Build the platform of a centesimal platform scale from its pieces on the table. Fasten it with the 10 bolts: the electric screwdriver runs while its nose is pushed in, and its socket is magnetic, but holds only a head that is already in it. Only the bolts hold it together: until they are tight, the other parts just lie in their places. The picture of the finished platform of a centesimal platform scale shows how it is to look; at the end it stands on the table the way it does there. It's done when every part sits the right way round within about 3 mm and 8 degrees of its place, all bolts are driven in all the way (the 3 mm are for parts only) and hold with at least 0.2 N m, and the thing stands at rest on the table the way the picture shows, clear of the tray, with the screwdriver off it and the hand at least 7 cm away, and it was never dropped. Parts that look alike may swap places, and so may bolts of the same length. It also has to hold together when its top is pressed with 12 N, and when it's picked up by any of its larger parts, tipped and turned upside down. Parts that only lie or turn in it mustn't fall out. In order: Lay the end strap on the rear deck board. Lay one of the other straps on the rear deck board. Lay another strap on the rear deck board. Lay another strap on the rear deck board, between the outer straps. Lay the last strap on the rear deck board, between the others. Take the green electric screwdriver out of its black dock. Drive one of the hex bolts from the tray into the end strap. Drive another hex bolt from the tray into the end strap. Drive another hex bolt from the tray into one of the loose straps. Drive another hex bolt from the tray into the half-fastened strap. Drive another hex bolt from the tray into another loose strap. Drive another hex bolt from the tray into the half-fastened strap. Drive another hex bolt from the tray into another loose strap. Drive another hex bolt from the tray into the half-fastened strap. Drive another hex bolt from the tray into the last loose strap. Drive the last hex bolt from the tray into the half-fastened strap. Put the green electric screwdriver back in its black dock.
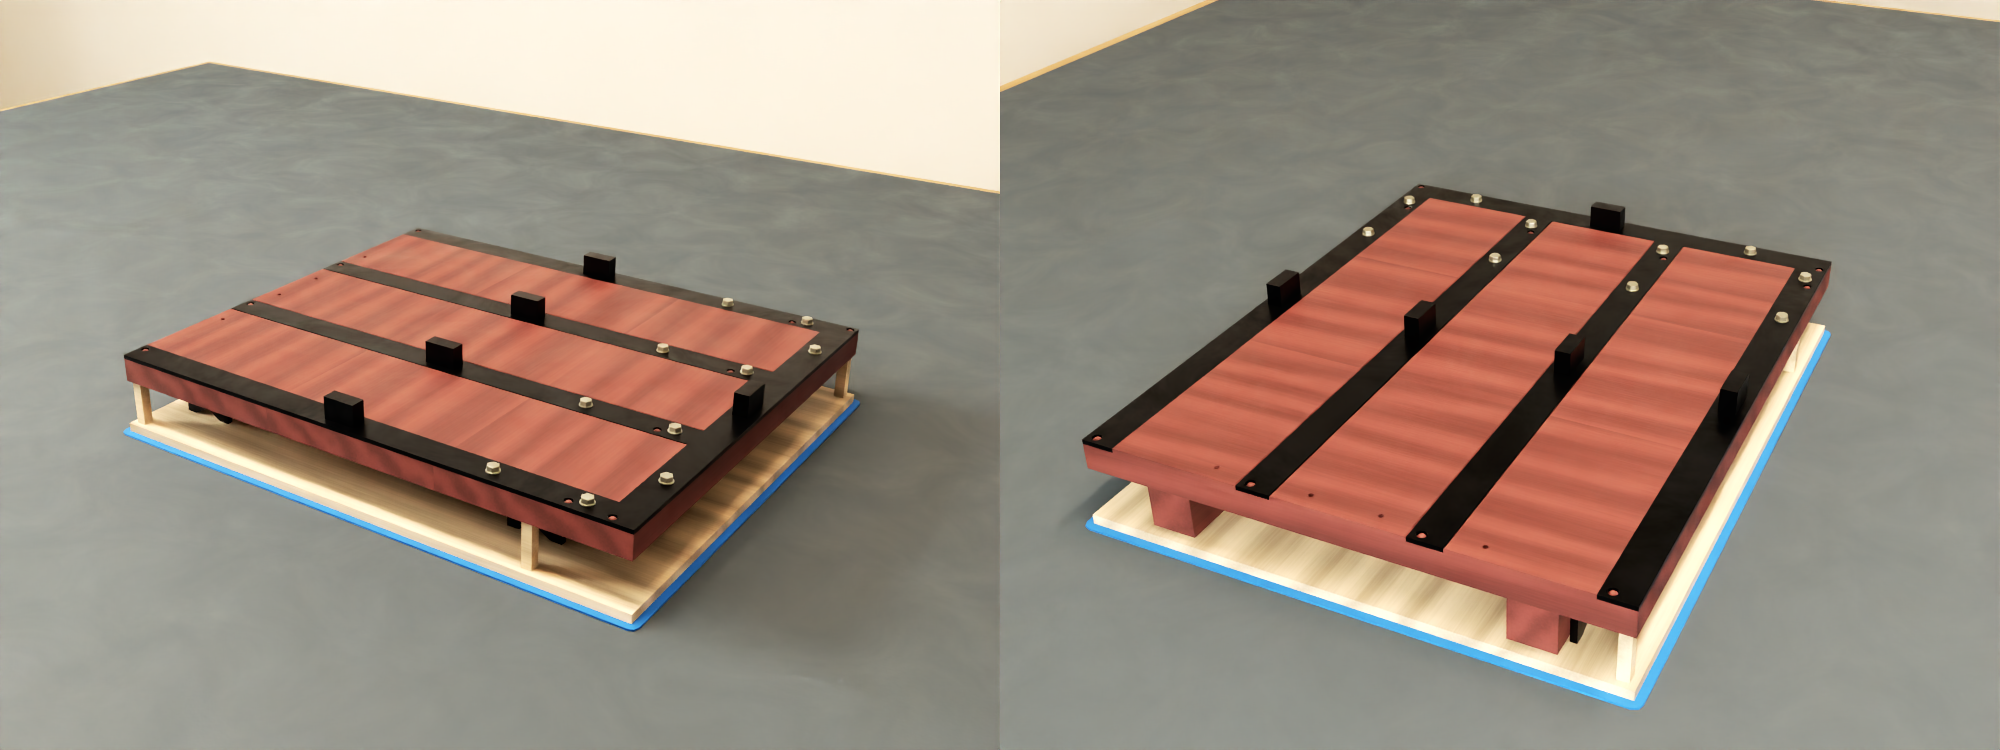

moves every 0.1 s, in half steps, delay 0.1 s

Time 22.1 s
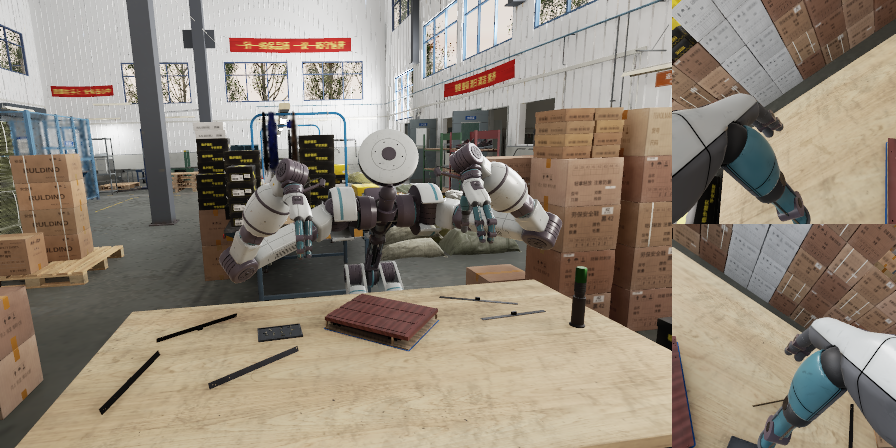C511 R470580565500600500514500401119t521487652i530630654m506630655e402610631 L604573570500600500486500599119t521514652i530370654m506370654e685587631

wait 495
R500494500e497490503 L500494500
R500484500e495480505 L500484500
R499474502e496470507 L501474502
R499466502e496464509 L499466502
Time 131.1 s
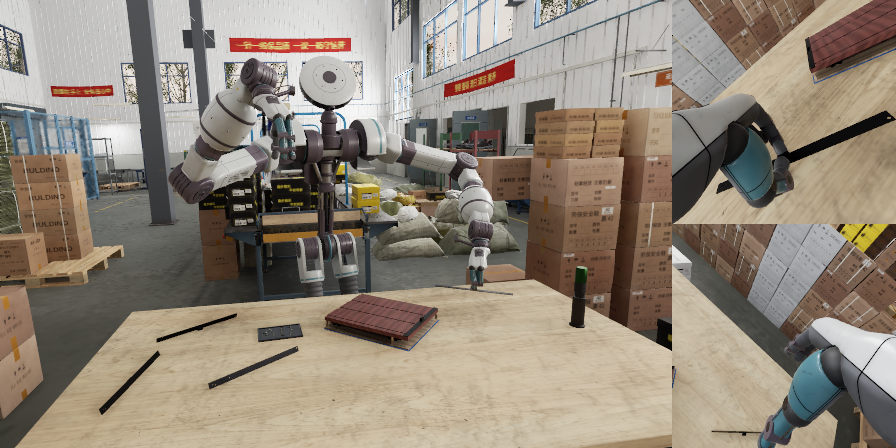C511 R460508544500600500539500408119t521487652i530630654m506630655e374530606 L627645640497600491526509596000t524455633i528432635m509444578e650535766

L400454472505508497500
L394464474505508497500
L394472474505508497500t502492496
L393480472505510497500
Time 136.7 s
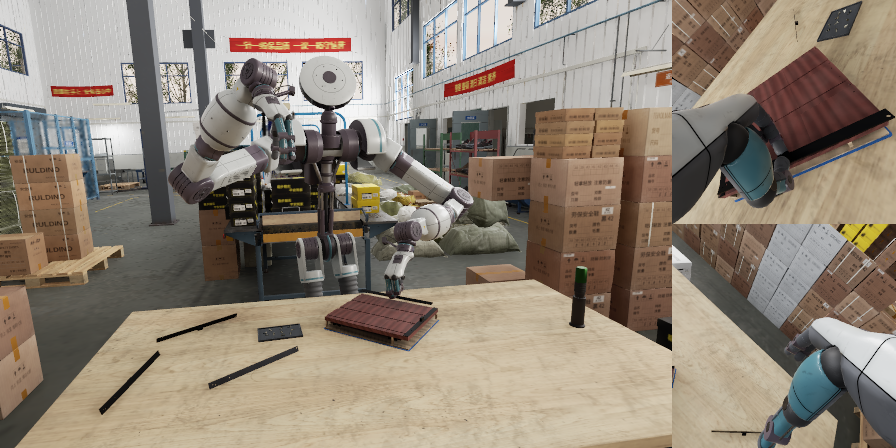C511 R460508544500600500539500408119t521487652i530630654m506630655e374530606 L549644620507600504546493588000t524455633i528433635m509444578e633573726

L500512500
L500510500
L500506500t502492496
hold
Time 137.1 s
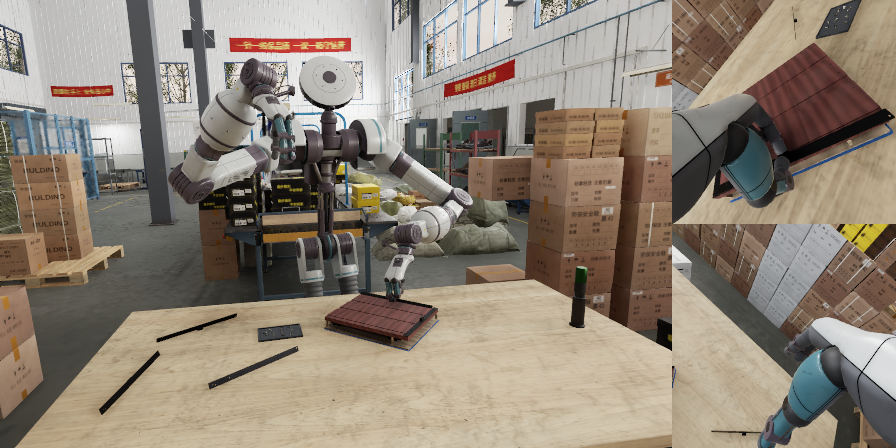C511 R460508544500600500539500408119t521487652i530630654m506630655e374530606 L549647620507600504546493588000t524455633i528433635m509444578e632574726

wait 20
Lt503492497
hold
hold
hold
hold
hold
hold
hold
hold
hold
hold
hold
L500502500500498500500
L498502499
L497502497
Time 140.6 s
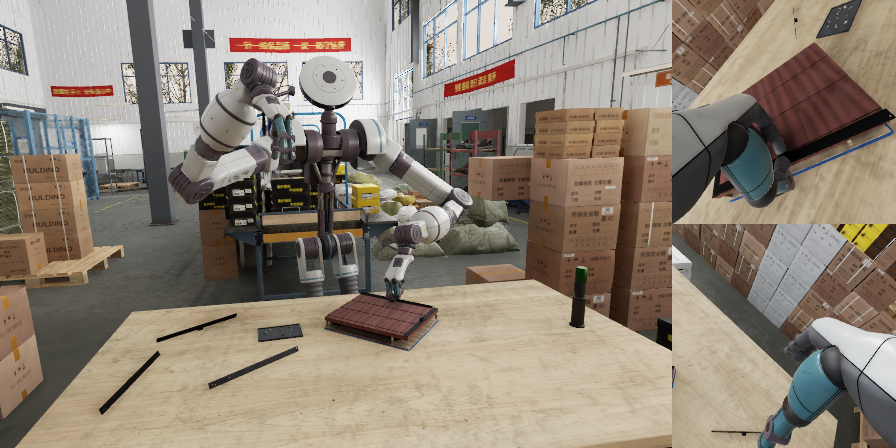C511 R460508544500600500539500408119t521487652i530630654m506630655e374530606 L549647619507600504546493589000t525455633i528433635m509444578e632575726

L497502495500498500500
L497502495
L497502495
L497500495500498500500
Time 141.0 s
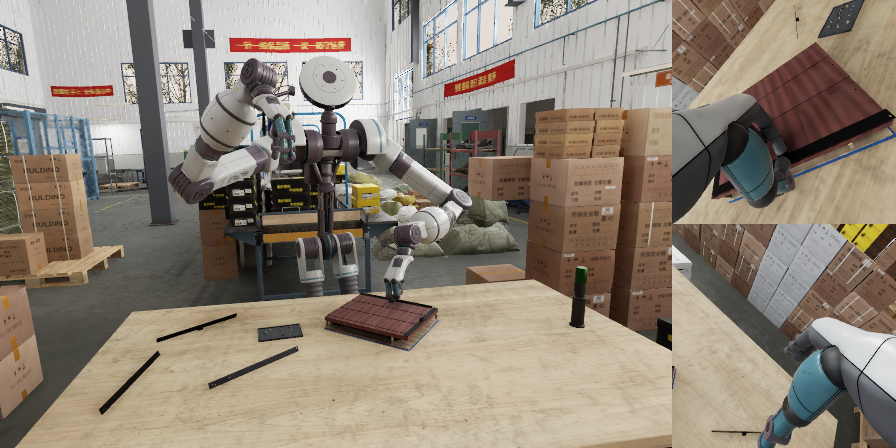C511 R460508544500600500539500408119t521487652i530630654m506630655e374530606 L549647619507600504545493589000t525456633i528433635m509444578e631575726

L498500494
L500500494i501507496
L502500493
L502502493496500501500
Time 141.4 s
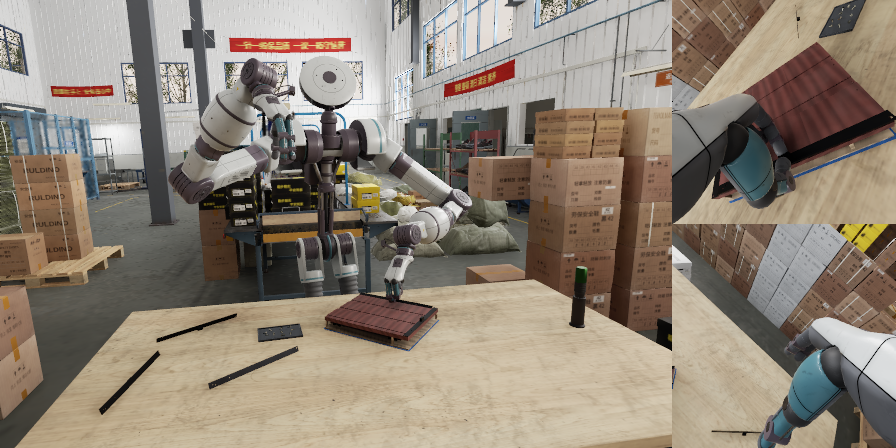C511 R460508544500600500539500408119t521487652i530630654m506630655e374530606 L549647619507600504544493589000t525457633i528434635m509444578e631576725

L503502495491500506500
L504502499488500509500
L504502501484500510500i501506496
L502502501484500510500t501490495
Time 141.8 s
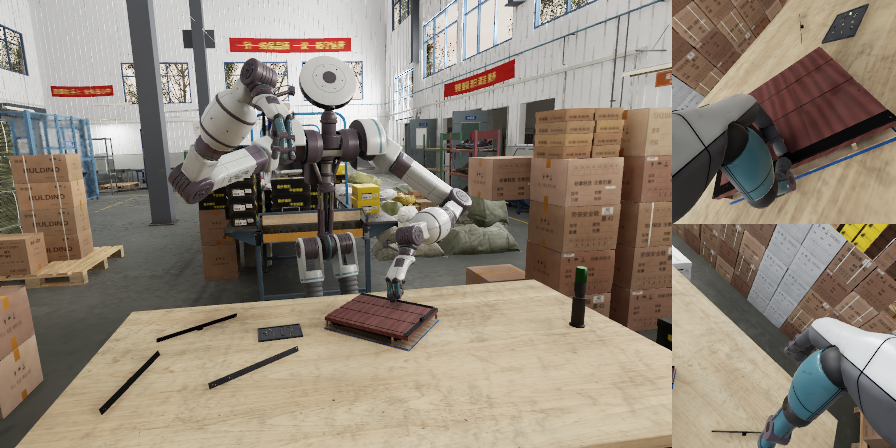C511 R460508544500600500539499408119t521487652i530630654m506630655e374530606 L549647618502600498545501589000t526457634i528434635m509444578e632575729

L502502501487498507500
L501500502491498506500
hold
L496502501
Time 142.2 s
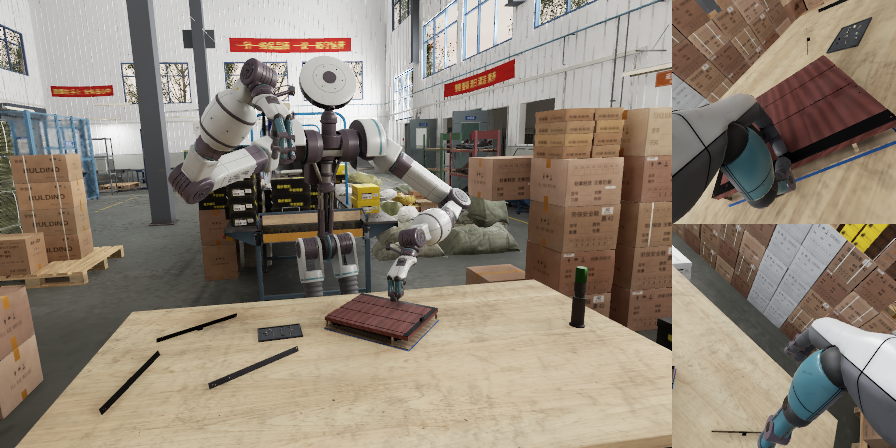C511 R460508544500600500539499408119t521487652i530630654m506630655e374530606 L550647618497599490544511589000t526457633i528434635m509444578e633575735

L498504501
hold
Lt500490496i502508496
hold
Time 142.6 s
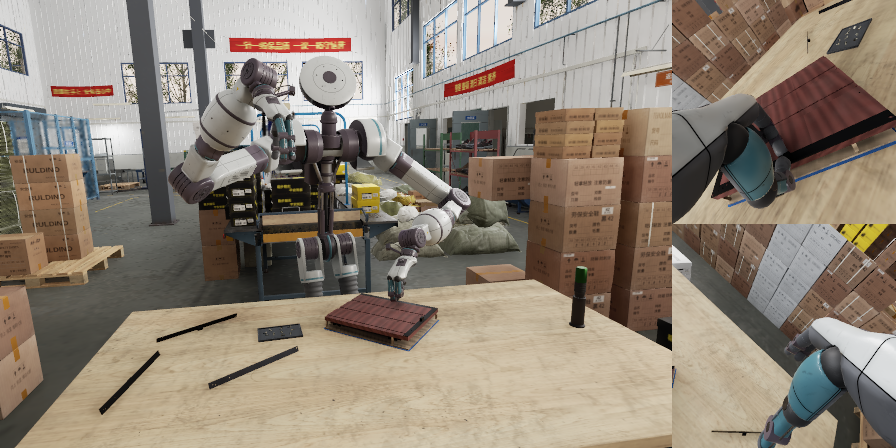C511 R460508544500600500539500408119t521487652i530630654m506630655e374530606 L550647618497599489544511589000t525456633i528434635m509444578e633576736

hold
hold
Le463550534
Lt500494498i500505498
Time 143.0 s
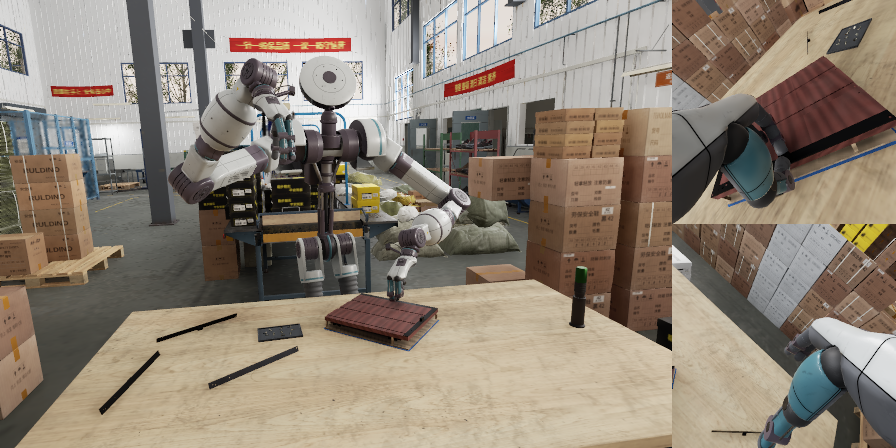C511 R460508544500600500539500408119t521487652i530630654m506630655e374530606 L550647618497599489544511589000t525456633i529434635m509444578e633576736

Lt500499500i500500499
Lt501501500i500498500m500500502
Lt501502500i500496500m500501502
Lt501503500i500496501
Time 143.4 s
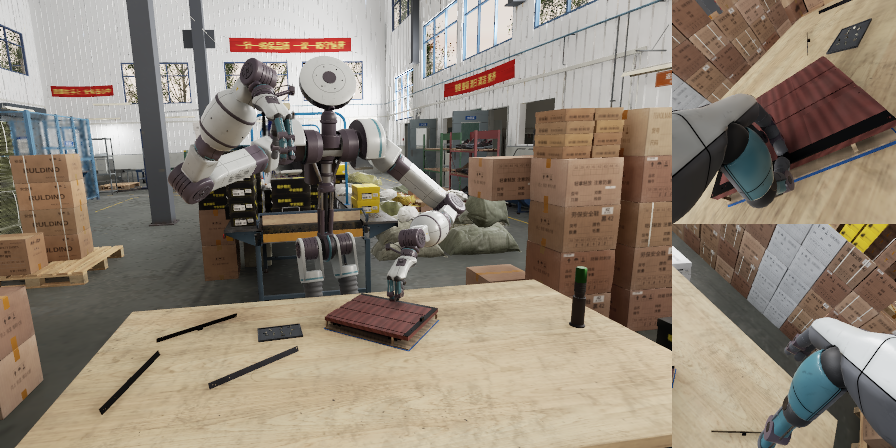C511 R459508544500600500539499408119t521487652i530630654m506630655e374530606 L549647618497599489544511589000t524456633i529433635m509444579e628582740

Lt500503500i499497500
Lt500506500i499494500m500500502
Lt499510502i498491500m500501506
Lt499510501m500500507
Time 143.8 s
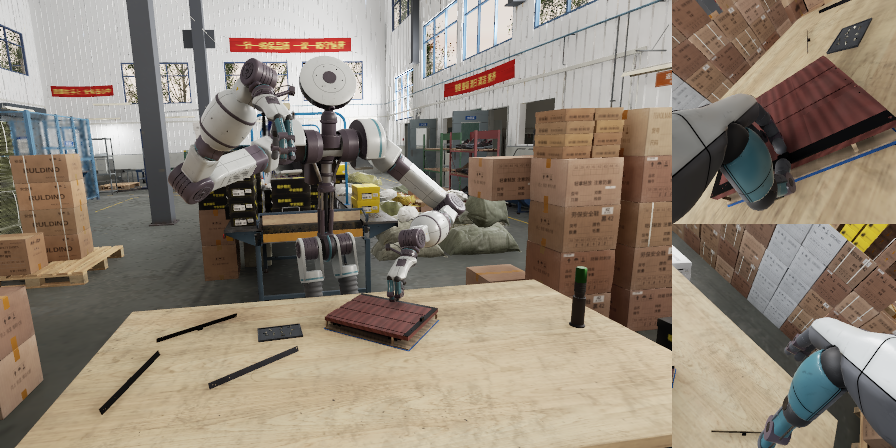C511 R460508544500600500539500408119t521487652i530630654m506630655e374530605 L549647618497599490544511589004t525460633i528428635m509445581e628582740

Lt500506500m500500508
L500498500t500499499m500500506
L500494500t500495499m500500505
L500486500t500495500
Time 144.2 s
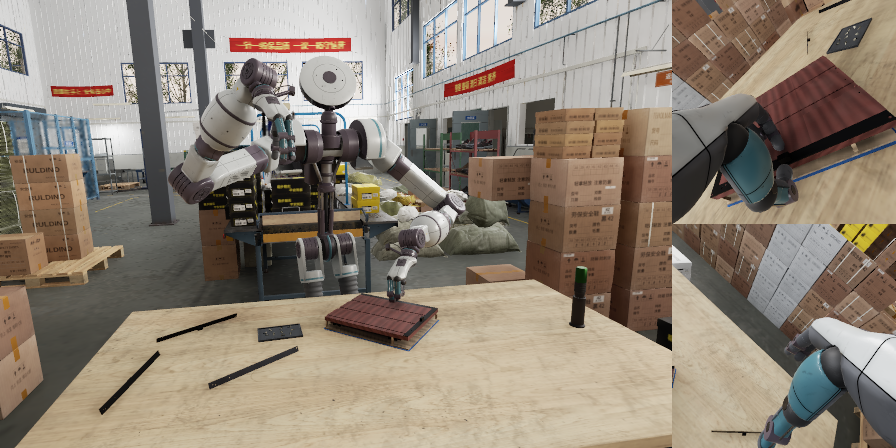C511 R460508544500600500539500408119t521487652i530630654m506630655e374530605 L549647618497599490544511589012t524466633i527422635m509446591e628582740

L501478502i499500500
L501474502
L500474500
L499480498
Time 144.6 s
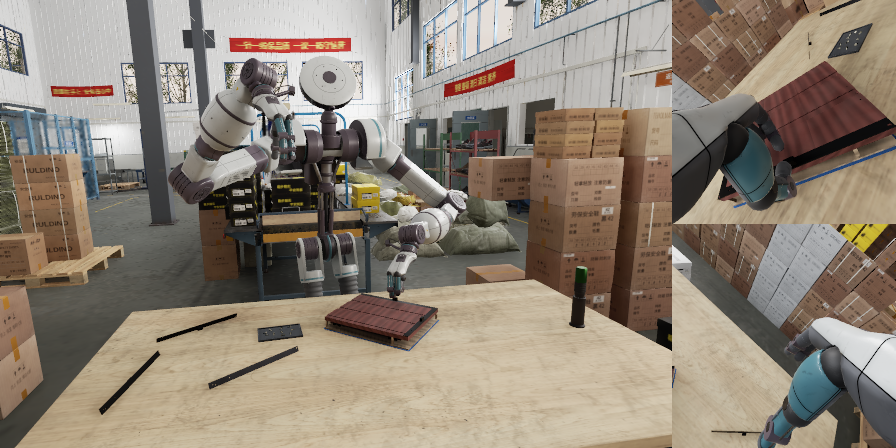C511 R460508544500600500539500408119t521487652i530630654m506630655e374530605 L549643619497599489544511589009t524463634i526422635m509446592e629581740

L502486499
L502492499
hold
hold
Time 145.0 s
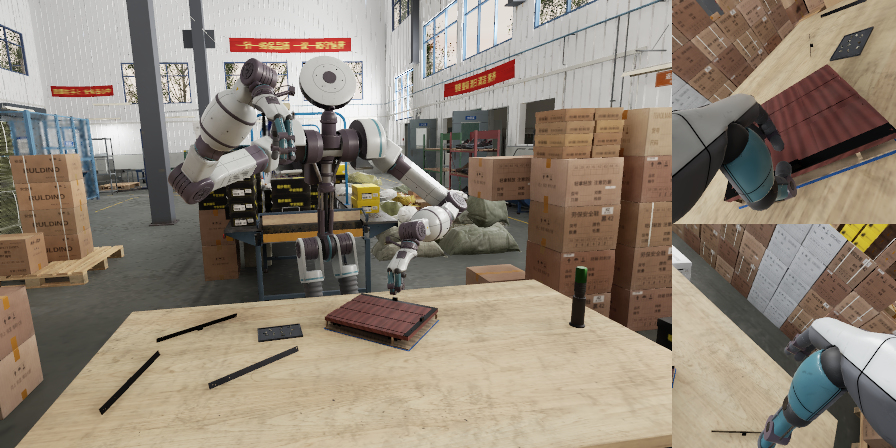C511 R460508544500600500539500408119t521487652i530630654m506630655e374530605 L550640618497599490544511589009t524463634i526422635m509446592e630579740

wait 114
L498498501
L498486499
L494470493500502500500
L485454481500506500500
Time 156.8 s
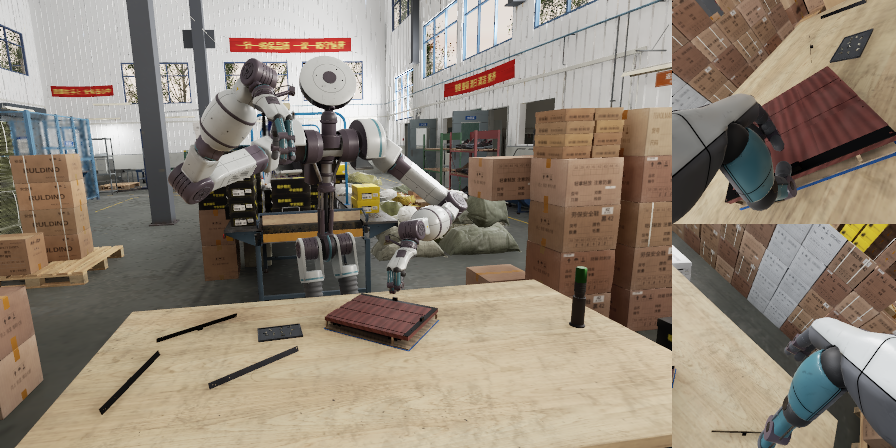C511 R460508544500600500539500408119t521487652i530630654m506630655e374530605 L549638618497599489544511589009t524463634i526422635m509446592e630579739

L472446466502512499500
L455446446502518499500
L441454431504524499500
L434466422504528499500
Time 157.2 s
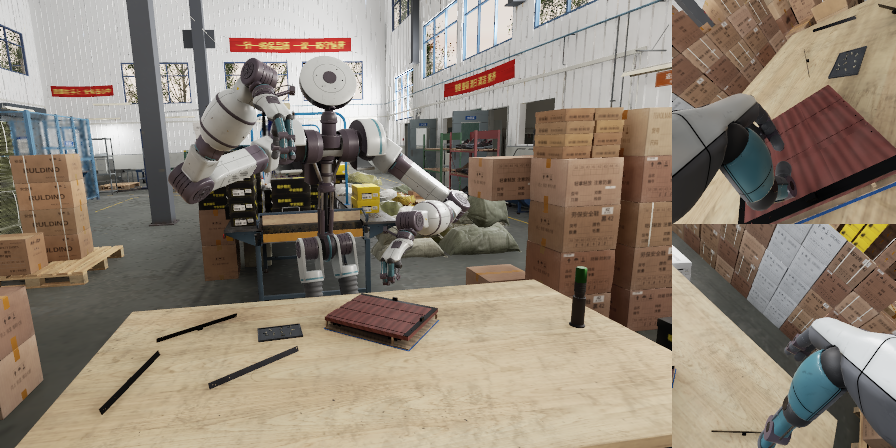C511 R460508544500600500539500408119t521487652i530630654m506630655e374530605 L542627610496599491553510584009t524463634i526422635m509446592e630578729

L431472417503530497500
L428480415503530497500
L429486417502530499500
L429490417502530499500
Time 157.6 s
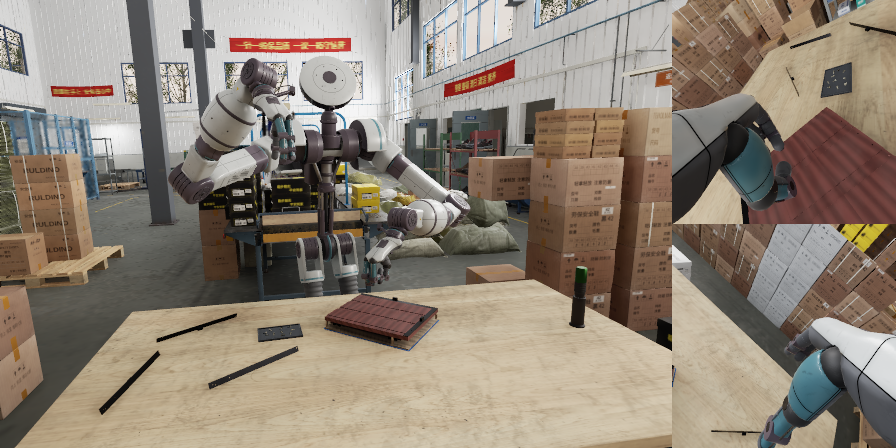C511 R460508544500600500539500408119t521487652i530630654m506630655e374530605 L527622592497600494570506571009t524463634i526422635m509446592e622577703

L428494415502528499500
L424496414501528498500
L422500415501528498500e422478392
L422500415501530498500
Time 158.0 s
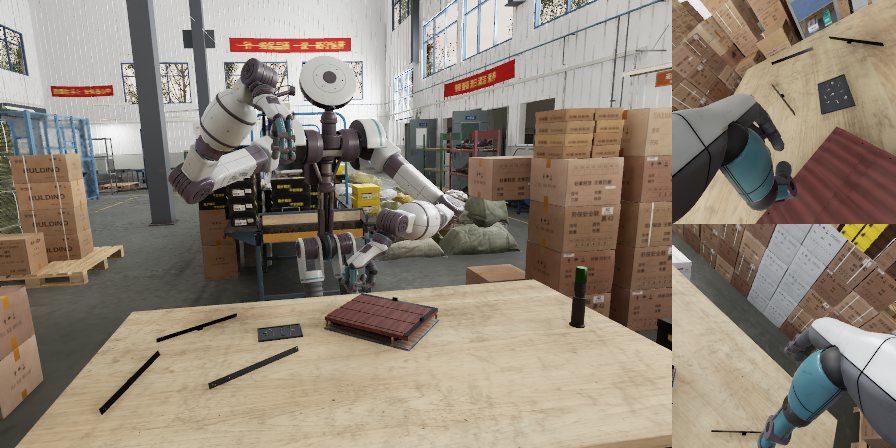C511 R460508544500600500539500408119t521487652i530630654m506630655e374530605 L511622575497600497584504554009t524463634i526422635m509446592e609575679

L425502418501530498500
L427504420501530498500
L432504423499528498500
L441502433499526498500
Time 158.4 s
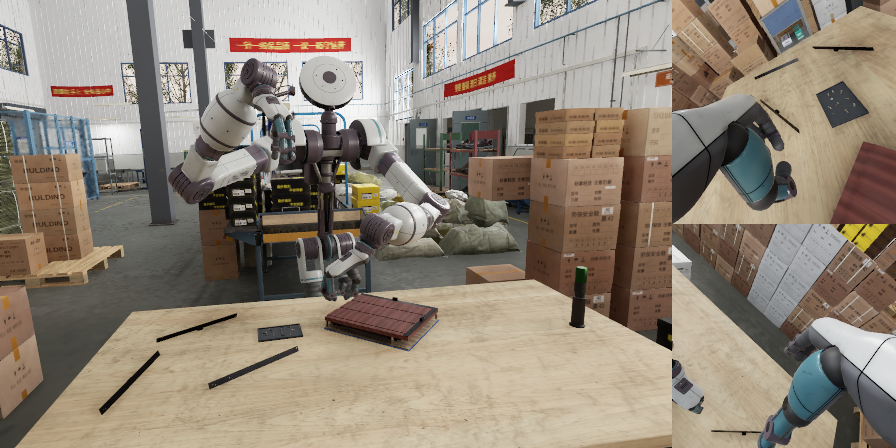C511 R460508544500600500539500408119t521487652i530630654m506630655e374530605 L496622557498600500594502534009t524463634i526422635m509446592e589569658

L451502447499522496500
L465502462499516496500
L479502475498510499500
hold
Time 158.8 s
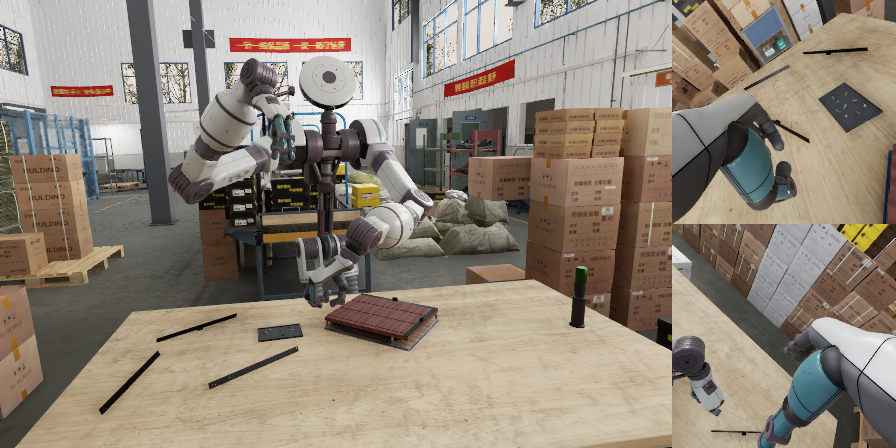C511 R459508544500600500539500408119t521487652i530630654m506630655e374530605 L486623547500600501598500519009t524463634i526422635m509446592e570564645

hold
L502498499
hold
hold
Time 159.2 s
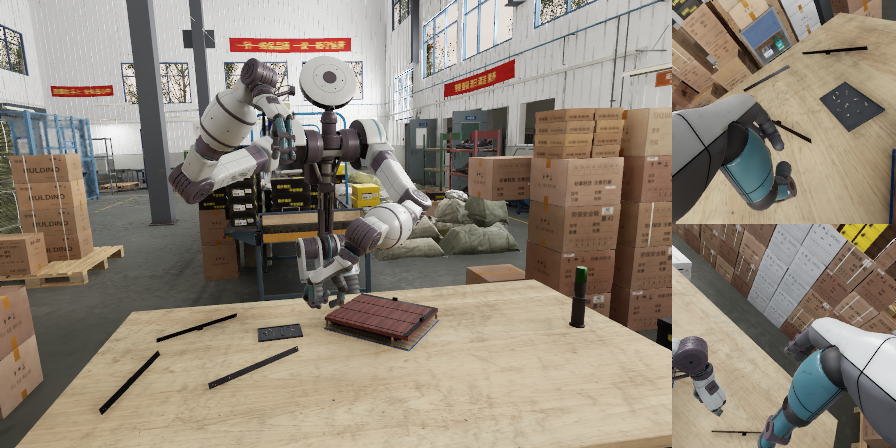C511 R460508544500600500539500408119t521487652i530630654m506630655e374530605 L486623546500600500598500519009t524463634i526422635m509446592e568563644

hold
B500498499
B501495498
B502491497
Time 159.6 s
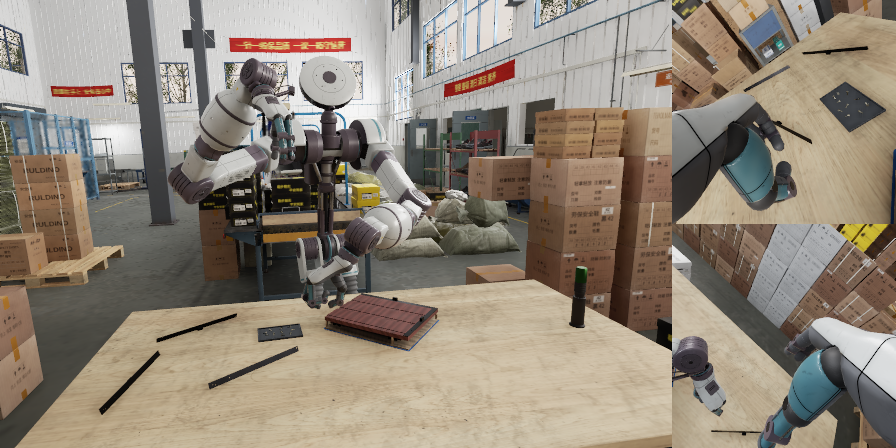C511 R459508544500600500539500408119t521487652i530630654m506630655e373530605 L485623546500600499598500518009t524463634i526422635m509446592e567563644

B503487495
B503484494
B504481492
B504478491
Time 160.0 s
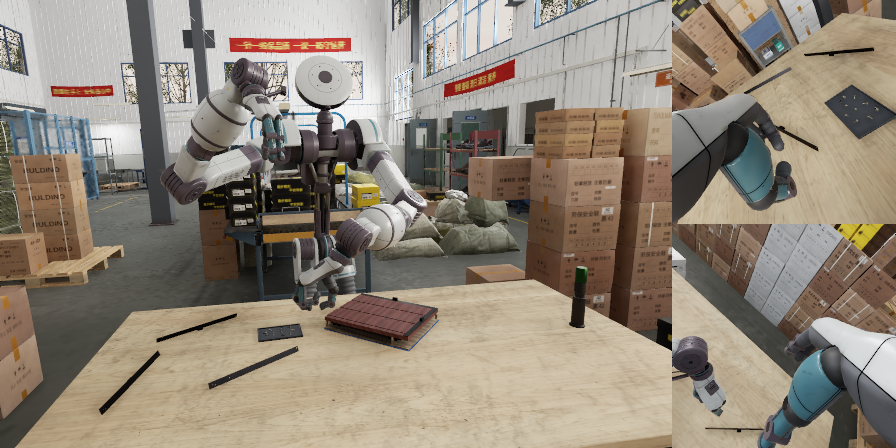C511 R452508541500600500538500407119t521487652i530630654m506630655e368530604 L478623543500600499599500517009t524463634i526422635m509446592e562563640

B505475490
B506472489
B506470488
B506468487
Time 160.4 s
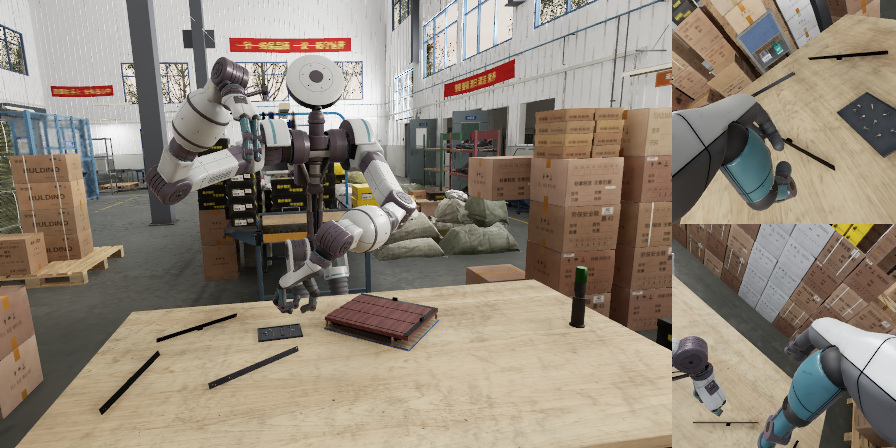C511 R437508536500600499535499406119t521487652i530630654m506630655e356530602 L463623537500600499599500514009t524463634i526422635m509446592e551563632

B507466487
B507464486
B507462485
B507461485
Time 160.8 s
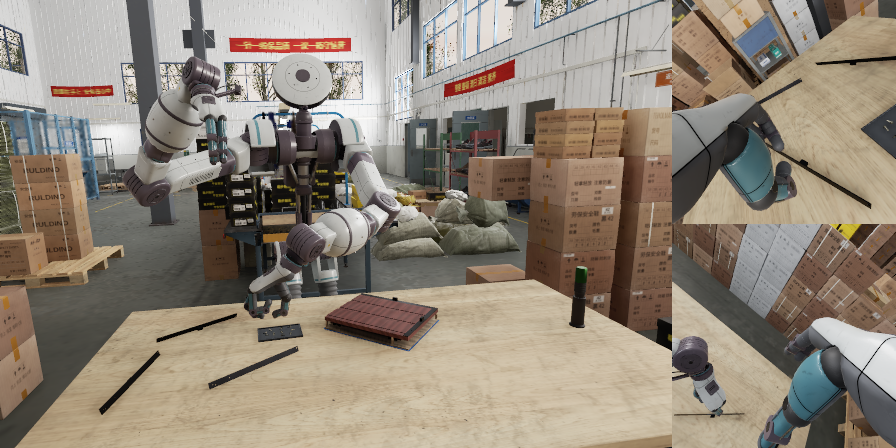C511 R417508530500600500531500405119t521487652i530630654m506630655e339530599 L443623529500600499600500510009t524463634i526422635m509446592e535563622

B508460485
B508460484
B508460484
B508460484
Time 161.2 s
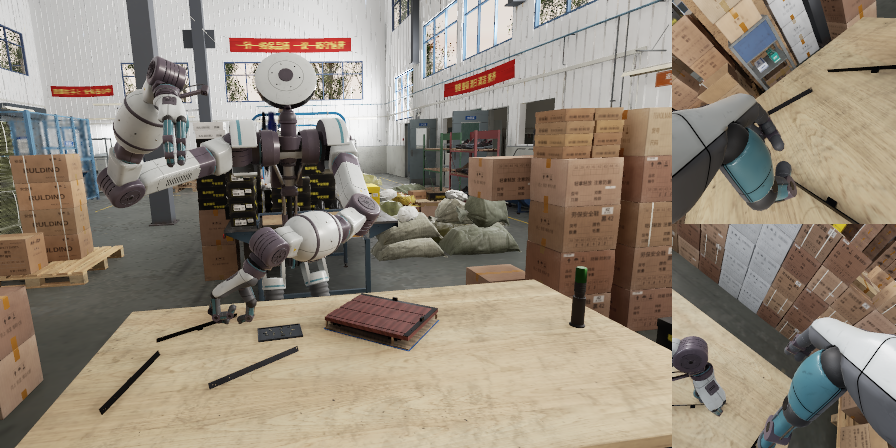C511 R393508524500600500527500404119t521487652i530630654m506630655e319530596 L419623522500600500600500505009t524463634i526422635m509446592e516563610

B508460484
B507461484
B507462485
B507464486
